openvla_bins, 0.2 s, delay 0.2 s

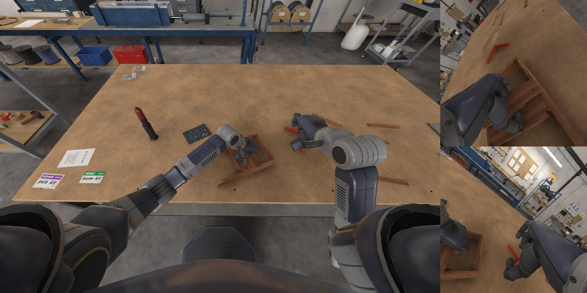R 270 -43 537, 0 26 96, 0 -96 26, 33, tips 15 14 109, 15 80 109, 6 44 74, -10 40 66, -21 39 60. L 128 52 720, -6 53 84, -93 27 -24, 33, tips 16 -14 109, 15 -80 110, 6 -44 74, -10 -40 66, -21 -39 59. Base. Head 0 55. Camera 669, 0 -57 -82

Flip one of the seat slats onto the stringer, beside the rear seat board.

128 128 128 128 128 128 87 128 128 128 128 128 128 128 128 128 128 128 128 128 128 128 127 129 128 128 128 128 87 128 128 128 128 128 128 128 128 128 128 128 128 128 128 128 128 128 128 128 128
